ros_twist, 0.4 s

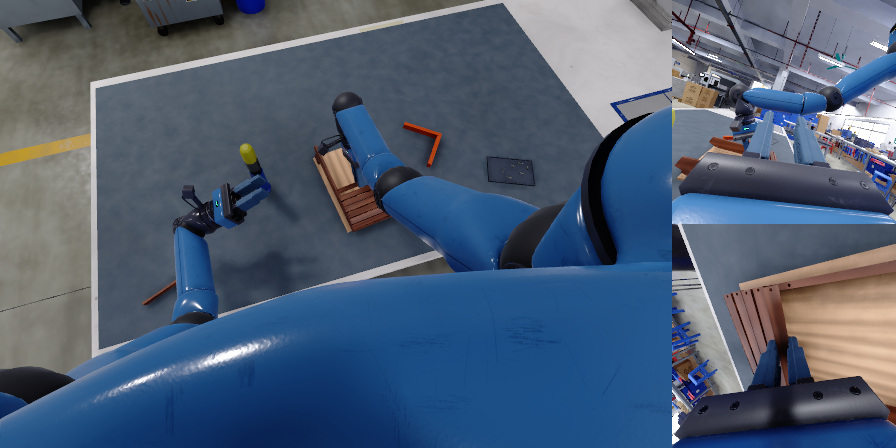R 507 -217 69, -48 -7 -87, 87 11 -49, 15. L 469 57 238, 7 -92 40, -98 0 17, 30. Base. Camera 85 -16 880, 35 -10 -93, -28 -96 0

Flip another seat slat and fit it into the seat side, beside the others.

right_twist: {linear: {x: -0.001, y: 0.001, z: -0.009}, angular: {x: 0.00, y: 0.00, z: 0.00}}
right_gripper: {position: 0.008}
left_twist: {linear: {x: 0.000, y: 0.000, z: 0.000}, angular: {x: 0.00, y: 0.00, z: 0.00}}
left_gripper: {position: 0.030}
cmd_vel: {linear: {x: 0.000, y: 0.000}, angular: {z: 0.000}}
